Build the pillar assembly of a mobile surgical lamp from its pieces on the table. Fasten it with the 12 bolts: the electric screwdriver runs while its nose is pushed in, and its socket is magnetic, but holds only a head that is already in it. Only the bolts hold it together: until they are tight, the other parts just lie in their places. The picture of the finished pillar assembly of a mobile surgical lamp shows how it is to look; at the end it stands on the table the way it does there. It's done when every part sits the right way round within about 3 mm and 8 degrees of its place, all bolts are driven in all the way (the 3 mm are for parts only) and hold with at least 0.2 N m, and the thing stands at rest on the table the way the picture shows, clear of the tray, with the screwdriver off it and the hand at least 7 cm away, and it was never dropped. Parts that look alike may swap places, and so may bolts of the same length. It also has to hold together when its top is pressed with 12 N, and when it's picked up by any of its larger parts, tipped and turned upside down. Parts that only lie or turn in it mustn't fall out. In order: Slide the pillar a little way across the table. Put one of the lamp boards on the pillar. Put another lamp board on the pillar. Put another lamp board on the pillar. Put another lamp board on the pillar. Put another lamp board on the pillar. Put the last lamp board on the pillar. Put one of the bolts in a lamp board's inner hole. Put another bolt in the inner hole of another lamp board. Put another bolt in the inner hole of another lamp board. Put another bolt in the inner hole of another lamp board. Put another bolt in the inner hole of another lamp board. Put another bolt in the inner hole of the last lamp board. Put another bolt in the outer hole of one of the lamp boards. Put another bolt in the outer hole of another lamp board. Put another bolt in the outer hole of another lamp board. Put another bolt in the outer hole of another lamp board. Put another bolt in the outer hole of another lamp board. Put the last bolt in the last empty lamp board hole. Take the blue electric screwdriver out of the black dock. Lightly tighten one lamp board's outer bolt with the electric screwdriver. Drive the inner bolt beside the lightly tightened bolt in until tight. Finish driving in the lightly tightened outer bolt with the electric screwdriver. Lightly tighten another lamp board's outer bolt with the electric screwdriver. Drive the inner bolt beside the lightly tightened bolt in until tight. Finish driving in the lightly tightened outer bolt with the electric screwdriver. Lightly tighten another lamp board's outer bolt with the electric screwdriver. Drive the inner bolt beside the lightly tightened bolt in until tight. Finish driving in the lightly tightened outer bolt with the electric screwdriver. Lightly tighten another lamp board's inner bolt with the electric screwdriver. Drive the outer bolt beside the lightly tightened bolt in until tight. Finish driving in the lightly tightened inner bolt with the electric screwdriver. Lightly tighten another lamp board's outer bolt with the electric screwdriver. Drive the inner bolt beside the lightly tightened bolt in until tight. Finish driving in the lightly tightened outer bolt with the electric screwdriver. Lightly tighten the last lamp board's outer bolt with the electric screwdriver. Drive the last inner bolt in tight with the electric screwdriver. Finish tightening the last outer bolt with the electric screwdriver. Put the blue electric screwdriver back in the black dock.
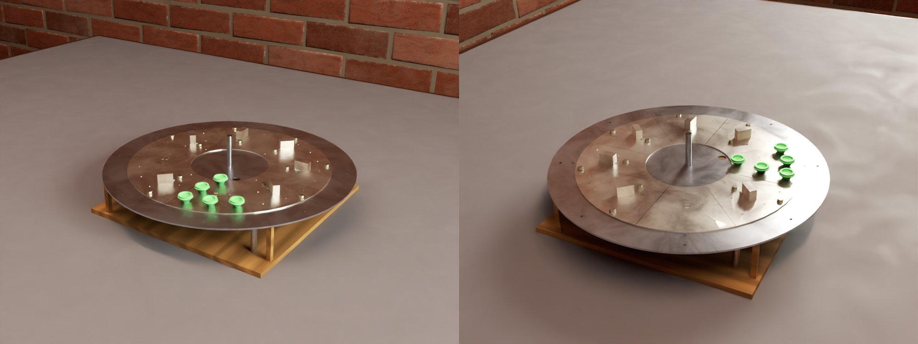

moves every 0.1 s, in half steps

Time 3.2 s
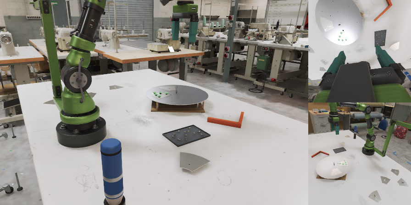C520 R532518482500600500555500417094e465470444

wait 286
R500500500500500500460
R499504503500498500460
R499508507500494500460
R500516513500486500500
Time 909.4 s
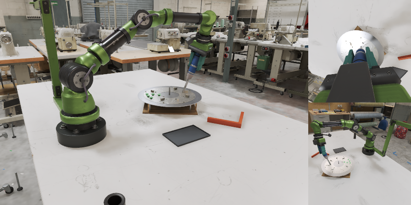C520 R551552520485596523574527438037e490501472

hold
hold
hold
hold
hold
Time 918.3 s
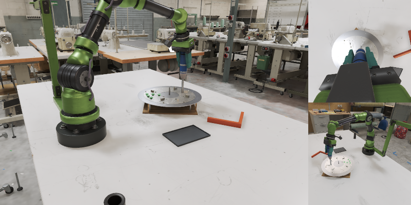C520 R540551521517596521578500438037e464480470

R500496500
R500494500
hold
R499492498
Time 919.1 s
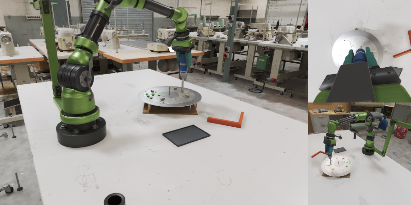C520 R540550521517596521578500438037e464480470

hold
R497498499
hold
hold
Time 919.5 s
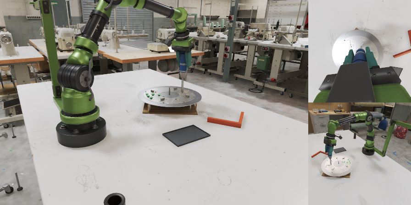C520 R540550521517596521578500438037e464480470

R500496500
hold
R502496499
hold
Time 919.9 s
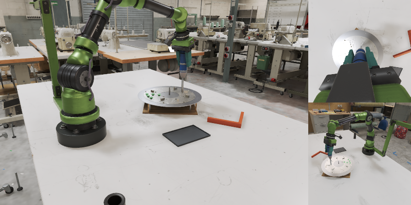C520 R540549521517596521578500438037e464480470

hold
hold
hold
hold
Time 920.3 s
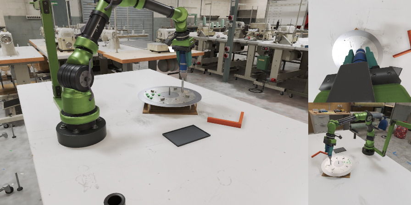C520 R540549521517596521578500438037e464480470

hold
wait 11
R500496500
R500490500
R502486504
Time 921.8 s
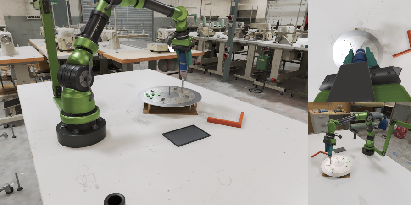C520 R540548521517596521578500438037e464480469

R510486515
R516488528
R523492538
R525498541
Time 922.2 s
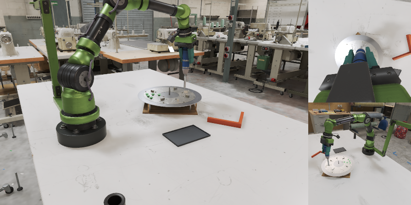C520 R544546527517596521578500438037e468484473

R519502529
R510504515502500499500
hold
hold
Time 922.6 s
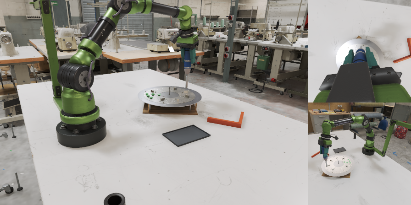C520 R546547531517596522578500438037e471487476

R498498501
hold
hold
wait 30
R499498498501500497500
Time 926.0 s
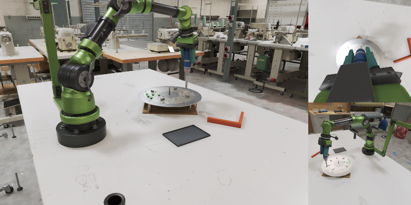C520 R546547531517596522578500438037e471487476

R494496492503500492500
R488496486505500484500
R481498480510500475500e439456472
R479502479511500472500
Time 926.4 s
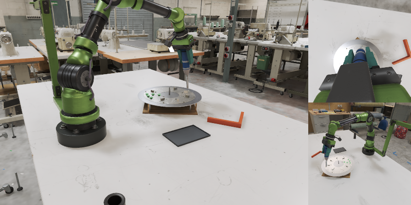C520 R543547527531591527578492437037e462481472

R480506481511500477500
R487508486507500483500
R493506495
R497502499501500497500
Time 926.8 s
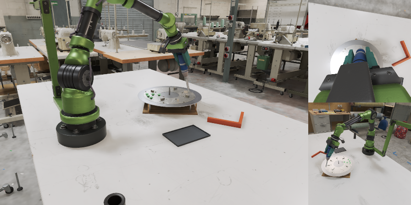C520 R540549525540586531577487437037e455476467

R500502500
hold
hold
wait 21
R501498497
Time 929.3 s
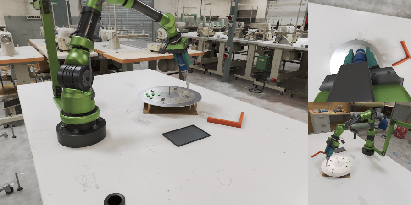C520 R540549525541586531576487437037e455476467

hold
hold
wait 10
R500500500
R500504500
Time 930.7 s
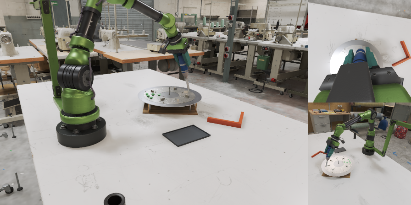C520 R540550525541586531576487437037e455476466

R500508500
R500506500
hold
hold
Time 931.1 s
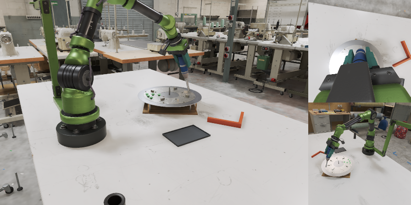C520 R541551525541586532576487437037e456476467

hold
hold
hold
hold
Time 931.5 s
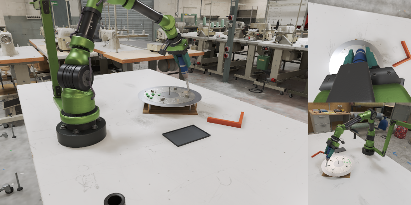C520 R541551525541586532576487437037e456476467

hold
hold
hold
hold
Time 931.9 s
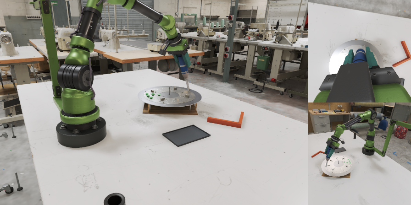C520 R541551525541586532576487437037e455476467

hold
hold
hold
R503498501497500504500
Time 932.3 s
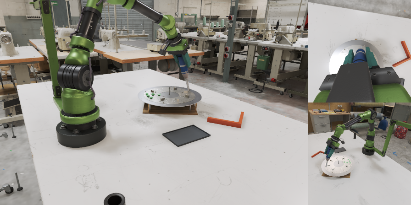C520 R541551525541586531576487437037e456476467

R512496505494500510500
R518496509494500514500
R521496507493500517500
R522496509493500517500
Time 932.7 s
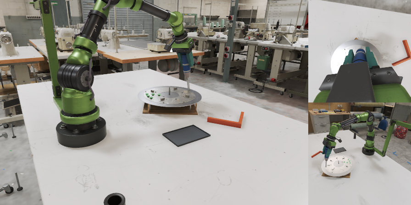C520 R545550527530592527578492438037e461480471

R520498508495500516500
R520498508495500516500
R520498508493500517500
R514500506495500512500
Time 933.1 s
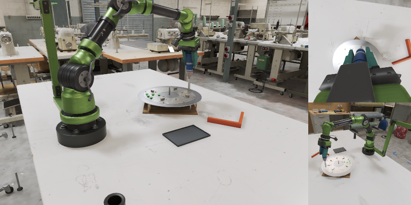C520 R549550529518596522578499438037e471487476

R508500503498500505500
hold
R500498500
hold
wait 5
